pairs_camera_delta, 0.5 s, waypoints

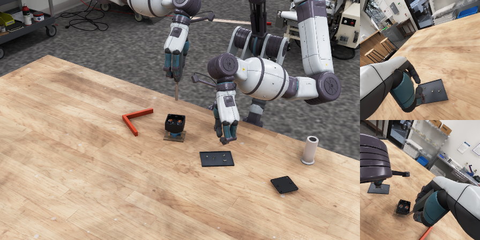R -13 -174 1506, -3 84 54, -43 48 -76, 25, tips 22 33 153, 35 79 155, 10 77 155. L 145 67 1441, -8 84 54, -33 -54 78, 2, tips 24 -42 133, 27 -74 135, 9 -55 93. Base. Camera 1699, 3 -83 -56

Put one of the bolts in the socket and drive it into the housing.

R: position x=-114 y=-23 z=+23 rotation rx=+0.5 ry=+12.5 rz=+8.7 grip=-15 thumb thumb_x=+4 thumb_y=+33 thumb_z=-11 index index_x=-4 index_y=-17 index_z=-6 middle middle_x=-1 middle_y=-15 middle_z=-6 | L: position x=-28 y=+17 z=+37 rotation rx=+0.2 ry=-9.7 rz=-7.1 grip=-1 thumb thumb_x=+1 thumb_y=+0 thumb_z=+0 index index_x=+0 index_y=+0 index_z=+0 middle middle_x=+0 middle_y=+0 middle_z=+0 | base forward=+0 left=+0 turn_left=+0.0
